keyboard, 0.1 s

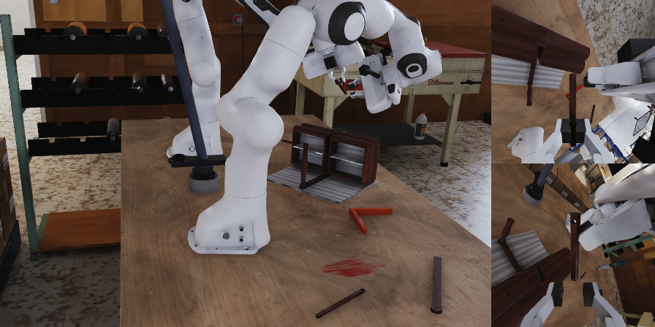R 372 350 1703, -86 41 29, -10 -71 70, 23. L 316 314 1685, 36 91 -19, 87 -40 -30, 6. Camera 674, 1 34 94, 100 -3 0

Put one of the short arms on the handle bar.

R> a4 f2 w2 L> x6
